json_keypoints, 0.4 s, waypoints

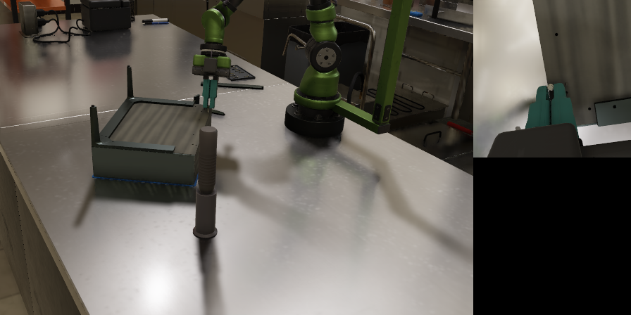R 317 -60 95, 22 30 -93, 81 -59 0, 6. Camera 977 1098 604, -49 -75 -44, -85 52 5
{"arm": {"points": [289.8, -96.7, 206.3, 306.3, -52.4, 95.3, 327.3, -67.7, 95.3]}}

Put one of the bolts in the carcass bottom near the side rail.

{"arm": {"points": [289.8, -96.7, 206.4, 300.2, -48.0, 95.3, 333.3, -72.2, 95.4]}}
